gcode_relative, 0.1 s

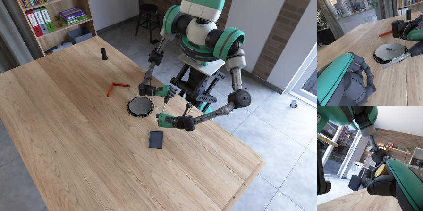R 309 67 839, -58 56 -59, -25 57 79, 0, tips 35 64 103, 20 38 68, 5 36 67, -9 32 62, -22 31 60. L 517 152 831, -20 -43 -88, -53 80 -27, 0, tips 18 -41 105, 20 -54 107, 7 -45 63, -10 -43 56, -22 -42 51. Base. Camera 1036 639 1774, -46 -47 -75, -72 69 1

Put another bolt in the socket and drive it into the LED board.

T1 G91 G1 X0.9 Y2.0 Z-4.5 A-0.4 B-1.1 C0.9 S0.0
